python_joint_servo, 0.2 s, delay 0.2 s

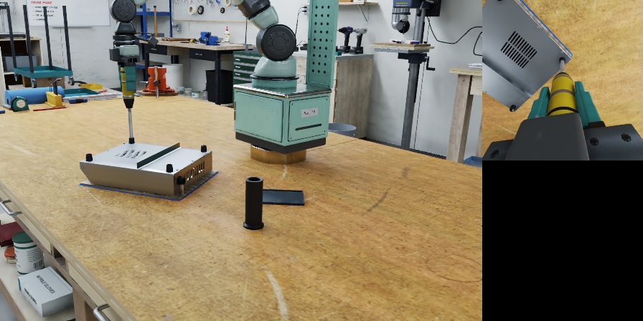R joints 32 31 10 104 -6 46 -16, 433 -226 1010, 0 2 -100, -7 -100 -2, 36. Camera 1094 1133 1217, -61 -74 -29, -78 63 1
arm.servo_j([0.566, 0.546, 0.175, 1.810, -0.102, 0.800, -0.275])
arm.gripper.move(0.036)

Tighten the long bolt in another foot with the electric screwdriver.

arm.servo_j([0.551, 0.539, 0.166, 1.828, -0.115, 0.776, -0.258])
arm.gripper.move(0.026)
